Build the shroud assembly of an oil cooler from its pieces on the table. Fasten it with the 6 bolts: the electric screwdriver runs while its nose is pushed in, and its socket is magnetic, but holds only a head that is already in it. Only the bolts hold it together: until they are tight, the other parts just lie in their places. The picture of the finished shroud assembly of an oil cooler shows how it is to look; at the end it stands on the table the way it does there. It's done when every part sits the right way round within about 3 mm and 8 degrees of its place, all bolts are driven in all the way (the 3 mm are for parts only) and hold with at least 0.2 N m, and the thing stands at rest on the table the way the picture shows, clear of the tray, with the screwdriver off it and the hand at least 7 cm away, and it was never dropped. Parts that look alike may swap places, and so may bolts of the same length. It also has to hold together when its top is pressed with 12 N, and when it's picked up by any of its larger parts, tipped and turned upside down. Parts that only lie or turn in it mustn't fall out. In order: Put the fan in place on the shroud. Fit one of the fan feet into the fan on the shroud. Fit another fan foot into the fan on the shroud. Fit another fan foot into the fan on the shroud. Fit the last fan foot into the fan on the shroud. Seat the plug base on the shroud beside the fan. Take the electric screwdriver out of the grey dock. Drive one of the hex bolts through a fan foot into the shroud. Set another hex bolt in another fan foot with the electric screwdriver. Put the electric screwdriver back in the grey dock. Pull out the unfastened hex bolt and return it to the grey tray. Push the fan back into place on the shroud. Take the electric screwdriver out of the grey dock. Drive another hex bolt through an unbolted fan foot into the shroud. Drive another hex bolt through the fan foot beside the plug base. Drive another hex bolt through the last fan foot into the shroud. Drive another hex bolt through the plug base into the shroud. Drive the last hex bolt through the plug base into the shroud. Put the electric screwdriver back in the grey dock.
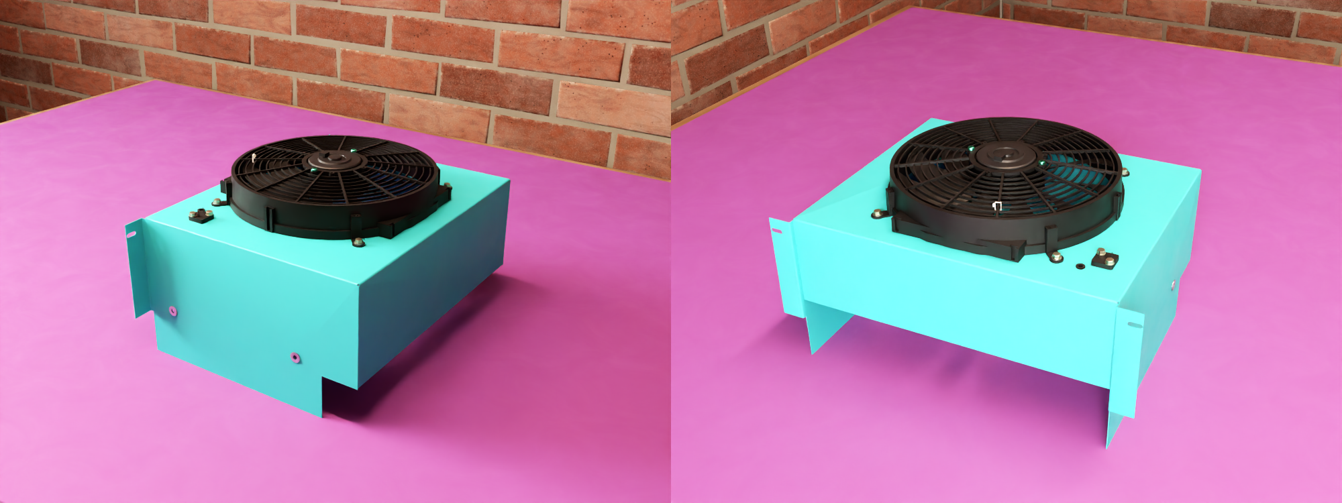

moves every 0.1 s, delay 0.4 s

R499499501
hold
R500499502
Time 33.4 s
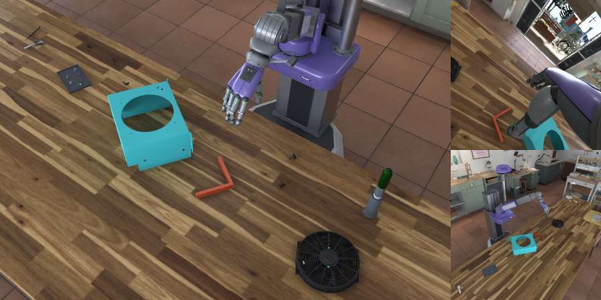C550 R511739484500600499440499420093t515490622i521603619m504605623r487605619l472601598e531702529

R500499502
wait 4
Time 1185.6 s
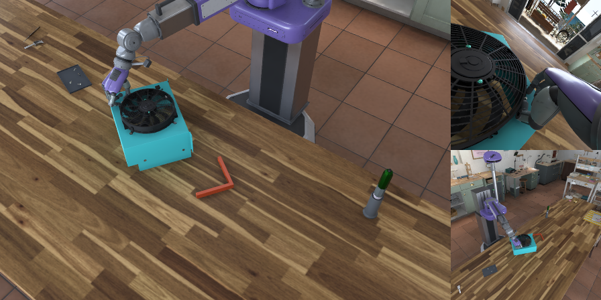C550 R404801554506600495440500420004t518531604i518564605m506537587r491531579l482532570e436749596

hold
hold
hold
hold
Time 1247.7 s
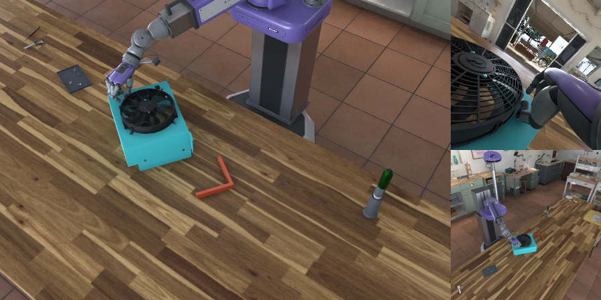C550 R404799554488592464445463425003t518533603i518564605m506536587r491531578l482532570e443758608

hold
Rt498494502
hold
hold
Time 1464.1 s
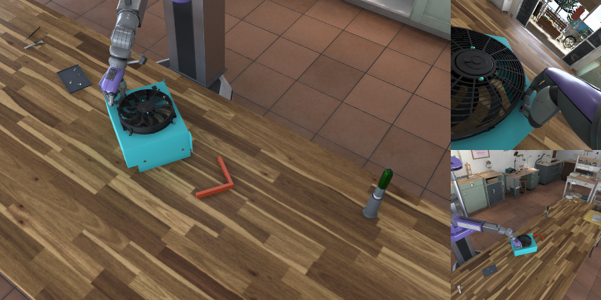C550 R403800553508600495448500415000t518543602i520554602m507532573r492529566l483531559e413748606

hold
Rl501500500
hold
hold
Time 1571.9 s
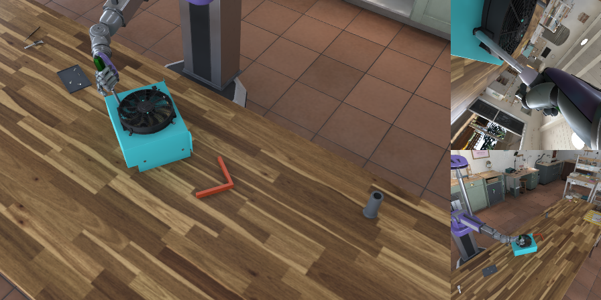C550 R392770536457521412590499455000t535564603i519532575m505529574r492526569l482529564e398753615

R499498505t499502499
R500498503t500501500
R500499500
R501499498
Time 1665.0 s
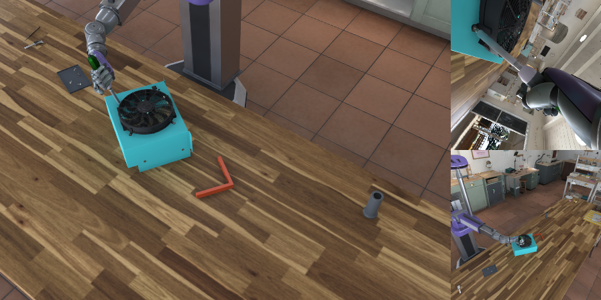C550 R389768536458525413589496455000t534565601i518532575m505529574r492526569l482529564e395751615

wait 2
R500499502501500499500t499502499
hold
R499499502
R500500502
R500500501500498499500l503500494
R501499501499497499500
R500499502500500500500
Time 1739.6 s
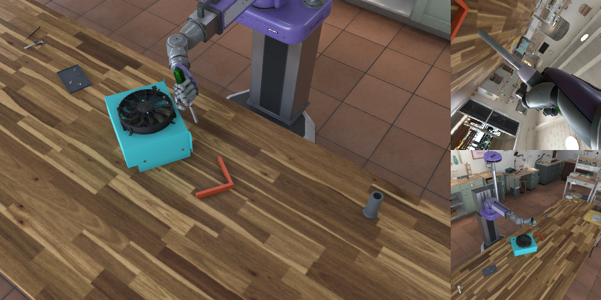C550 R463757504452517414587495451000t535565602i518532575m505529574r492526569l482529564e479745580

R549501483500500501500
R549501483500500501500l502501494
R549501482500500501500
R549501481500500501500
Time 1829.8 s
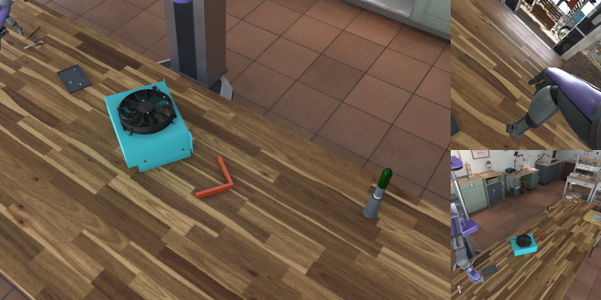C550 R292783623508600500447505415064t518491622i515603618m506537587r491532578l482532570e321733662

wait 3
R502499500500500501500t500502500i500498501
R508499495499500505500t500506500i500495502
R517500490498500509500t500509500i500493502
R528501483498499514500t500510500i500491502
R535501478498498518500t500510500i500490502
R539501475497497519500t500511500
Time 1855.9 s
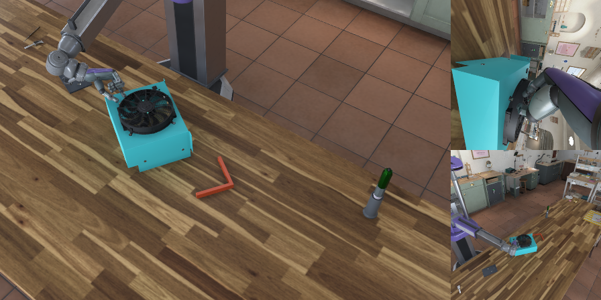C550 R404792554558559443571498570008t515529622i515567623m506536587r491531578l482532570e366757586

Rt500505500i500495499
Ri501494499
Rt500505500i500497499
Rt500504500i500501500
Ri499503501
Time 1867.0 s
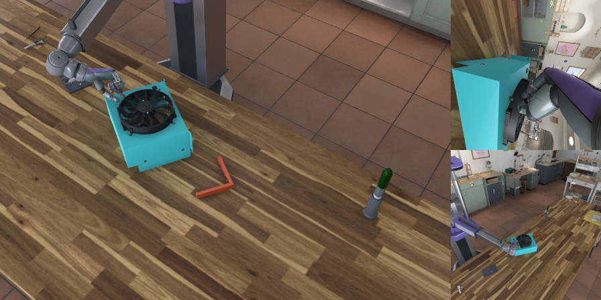C550 R404792554558559443571498570000t515534622i516561622m506536587r492532578l482532570e366758585

R499504500
R499503501
R500502501
R500502501
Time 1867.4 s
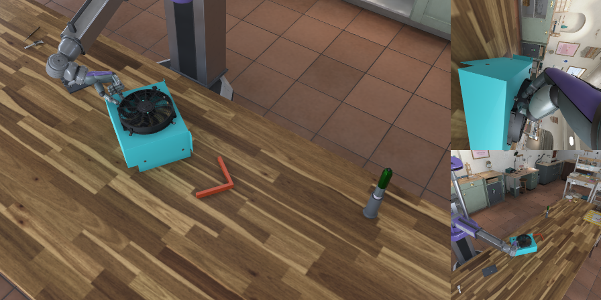C550 R403795554558559443571498570000t515534622i516561622m506536587r492532578l482532570e365761584

hold
Ri499501500
R500499501
hold
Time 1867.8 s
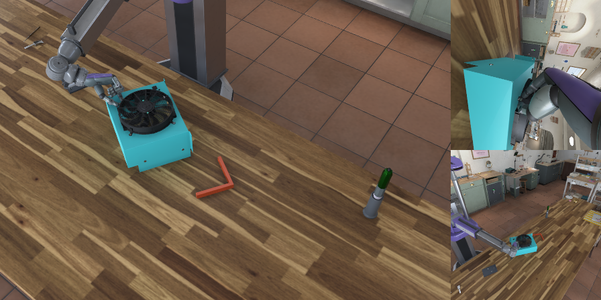C550 R403797553558559443571498570000t515534622i516561622m506536587r492532578l482532570e365762584

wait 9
Ri500502500
hold
hold
Ri499502500
hold
hold
hold
hold
hold
hold
hold
hold
Ri499503500
hold
hold
hold
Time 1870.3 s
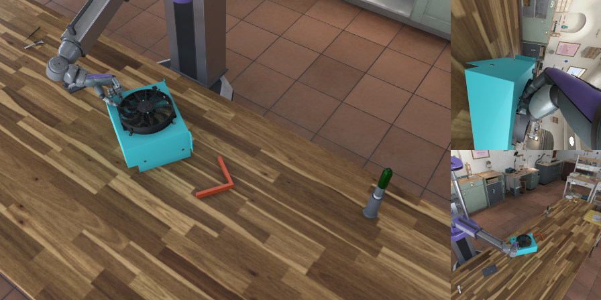C550 R403797553558559443571498570000t515534622i516560622m506536587r492532578l482532570e365762584

hold
hold
hold
hold
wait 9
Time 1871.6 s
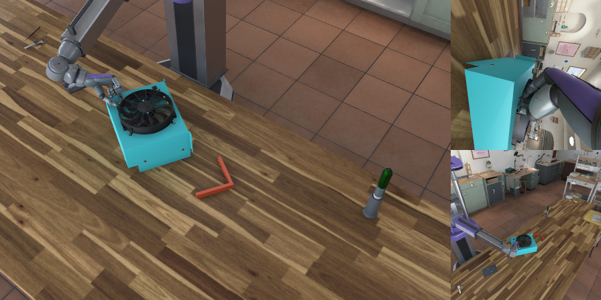C550 R403797553558559443571498570000t515534622i516561622m506536587r492532578l482532570e365762584

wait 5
Ri500502500
hold
hold
Ri500501500
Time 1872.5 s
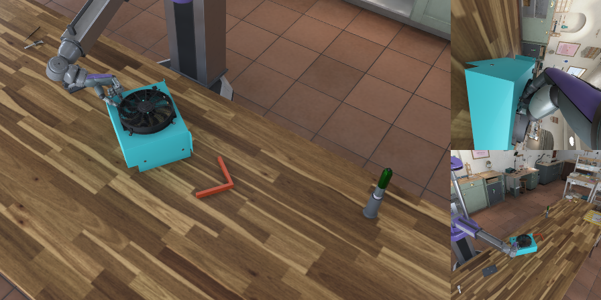C550 R403797553558559443571498570000t515534622i516561622m506536587r492532578l482532570e365762584

Ri500499500
hold
hold
Ri500501500
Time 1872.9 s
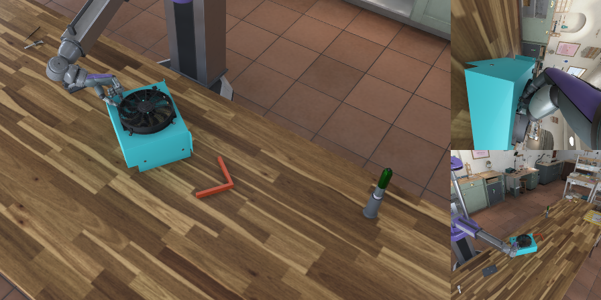C550 R403797553558559443571498570000t515534622i516561622m506536587r492532578l482532570e365762584

hold
Ri500499499
Ri500496499
Ri501495499
Ri500498500
Ri500501501
Rt500501500i499511502
Rt500502500i499508501
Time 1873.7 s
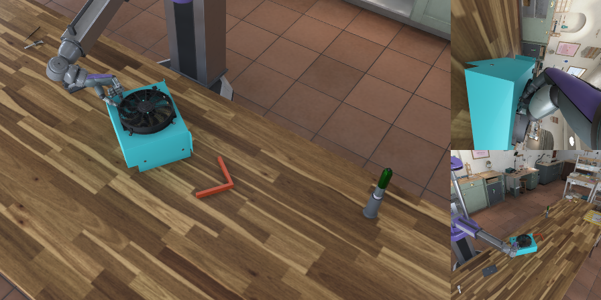C550 R403798553558559443571498570000t515534622i516558621m506536587r492532578l482532570e365762584

R499499502i499503500
R500499502i500501500
Ri500498500
Ri501497500
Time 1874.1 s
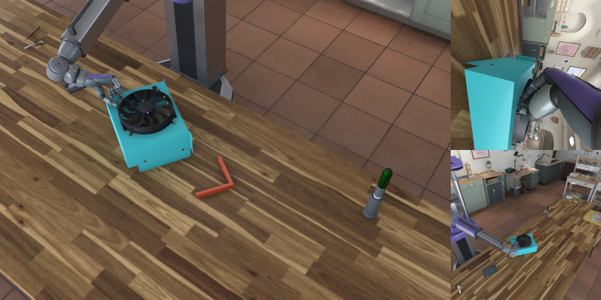C550 R403797553558559443571498570000t515535622i516561622m506536587r492532578l482532571e364762584

Rt500504499i499504501m500500499r500499499l500500499
Rt501509497i501497499m500499496r500499496l501499497
Rt501516495i501492498m500498496r500499496l501499496
Rm500498496r500499496l502499496
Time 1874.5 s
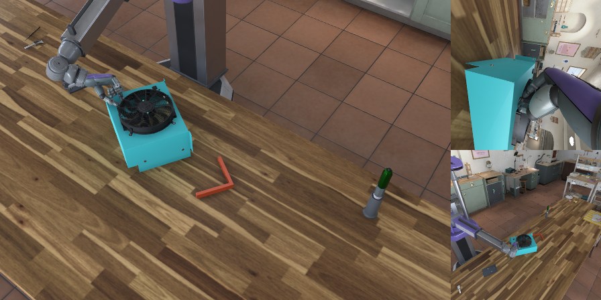C550 R403797554558559443571498570000t515536622i516562622m506536587r492532578l482533571e365762585

Rm500498496r500499496l501499496
Ri500497499m500498496r500499496l501499496
Rt501510497i500499500m500498496r500499496l501499496
Rt501506498i499503501m500498496r500499496l501499496
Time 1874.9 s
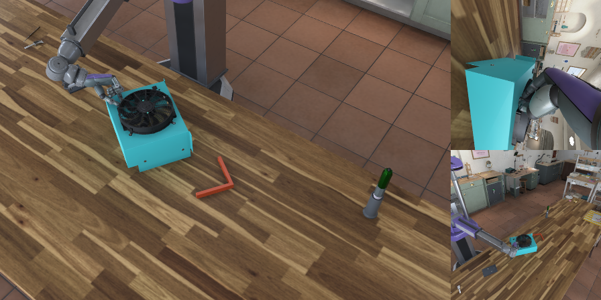C550 R402798553558559443571498570000t515541621i517557621m506535584r492531575l483532567e364762585

Rt501505499i499504501r500499496l500500498
Rt501503499i499504501m501499496r500500497
Rt501496500i500501500m500501504r499502508l499502509
Rt500495501i500499500m500501505l499502509
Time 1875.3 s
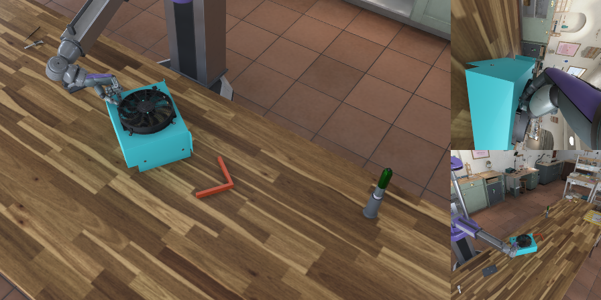C550 R402797553558558443571498570000t515541621i516557621m506535582r492529570l484530562e364762585

Rm500501505
Rt500497500i500499500m500501503r500501503
Rt500500499i500499500l500501502
Rt500501500
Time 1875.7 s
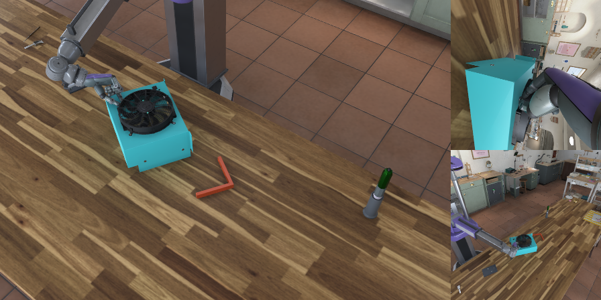C550 R403797553558559443571498570000t515538622i516560622m506535583r491530573l483531565e365762585

Rt500501500
hold
hold
hold
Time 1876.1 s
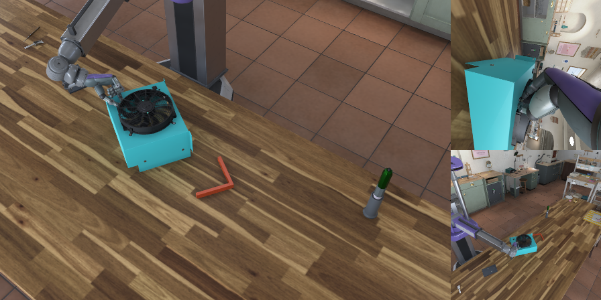C550 R403798553558559443571498570000t515536622i516559622m506536587r491531578l482532570e365762585

hold
hold
hold
hold
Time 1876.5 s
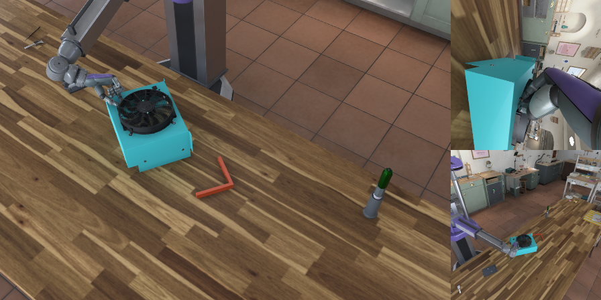C550 R403798554558559443571498570000t515536622i516559622m506536587r491531578l482533570e365762585

hold
hold
hold
hold
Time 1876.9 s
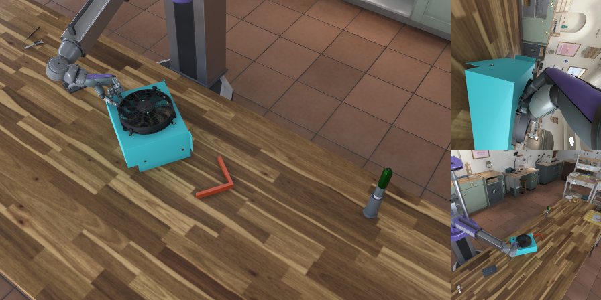C550 R403798554558559443571498570000t515536622i516559622m506536587r491531578l482533570e365762585

R500499502
hold
hold
hold
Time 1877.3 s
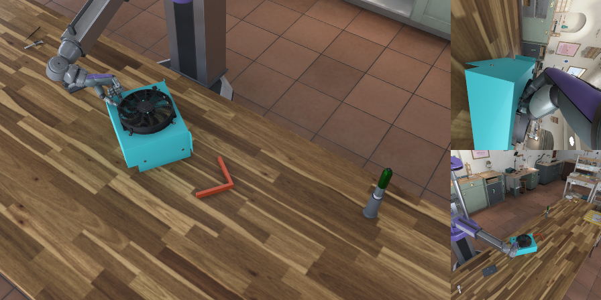C550 R403798554558559443571498570000t515536622i516559622m506536587r491531578l482533570e365762585

hold
hold
hold
hold
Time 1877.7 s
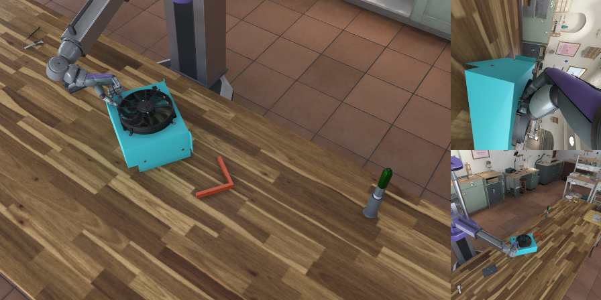C550 R403798554558559443571498570000t515536622i516559622m506536587r491531578l482533570e365762585

hold
R499500501
hold
hold
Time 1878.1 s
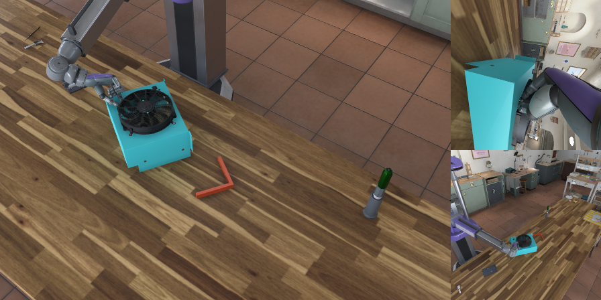C550 R403798554558559443571498570000t515536622i516559622m506536587r491531578l482533570e365762585

R500499502t501500500
hold
Rt502500500
hold
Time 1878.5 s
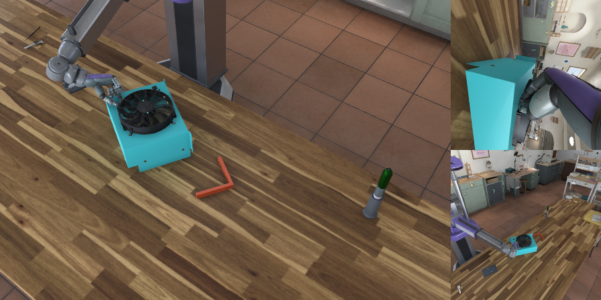C550 R403798554558559443571498570000t514537622i516559622m506536587r491531578l482533570e364762585

Rt502501500
hold
Rt503501500
R500499501
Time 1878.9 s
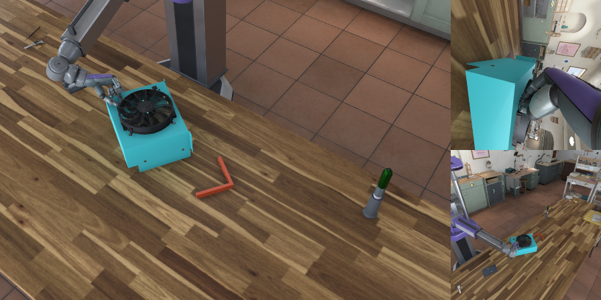C550 R403798554558559443571498570000t514536622i516559622m506536587r491531578l482533570e364762585

hold
hold
Rt503501500
hold
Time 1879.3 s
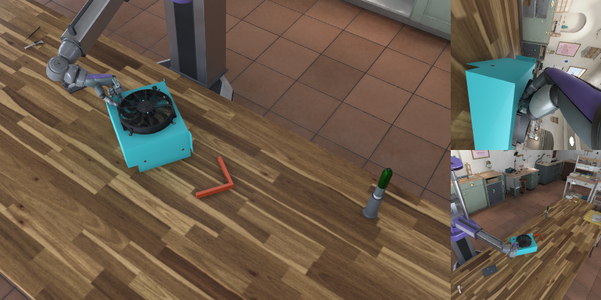C550 R403798554558559443571498570000t514536622i516559622m506536587r491531578l482533570e364762585

hold
Rt504501500
hold
hold
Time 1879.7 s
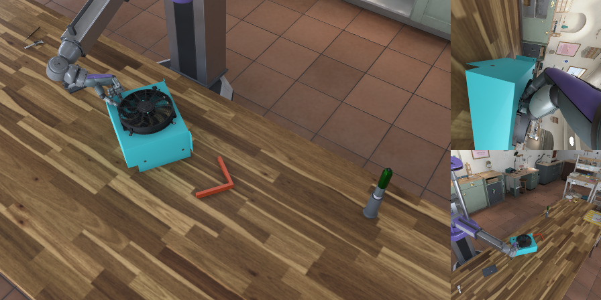C550 R403798554558558443571498570000t514536622i516559622m506536587r491531578l482533570e364762585

hold
hold
hold
Rt504502500
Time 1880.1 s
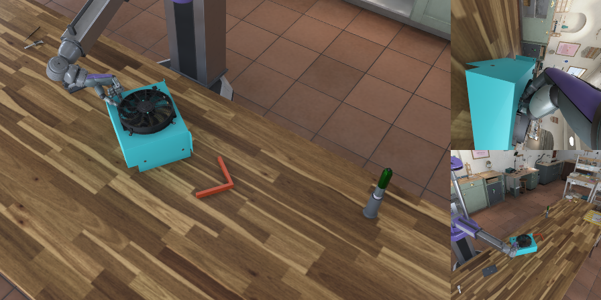C550 R403798554558558443571498570000t514536622i516559622m506536587r491531578l482533570e365762585

hold
hold
hold
hold
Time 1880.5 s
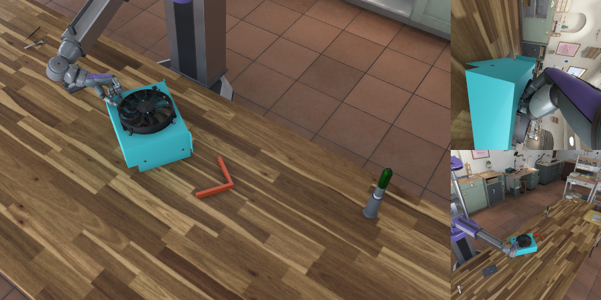C550 R403798554558558443571498570000t514536622i516559622m506536587r491531578l482533570e365762585

hold
hold
Rt505501499
hold
